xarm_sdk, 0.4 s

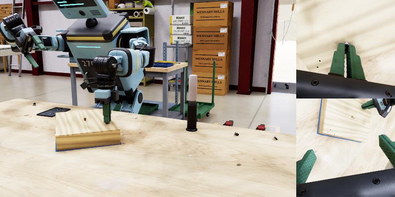R 609 72 1059, 4 71 -70, 24 68 70, 110. L 646 455 835, 0 0 -100, -98 -22 0, 6. Base. Camera 1552 1111 1168, -86 -45 -22, -46 89 -1
right.set_servo_cartesian([608.9, 72.1, 1059.4, 135.4, -8.3, 168.8])
right.set_gripper_position(850)
left.set_servo_cartesian([645.9, 455.4, 834.8, 179.9, 0.0, -77.3])
left.set_gripper_position(46)
base.move(0.0, 0.0, 0.0)

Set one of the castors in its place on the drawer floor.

left.set_servo_cartesian([636.0, 445.1, 867.3, 180.0, 0.0, -71.4])
left.set_gripper_position(0)
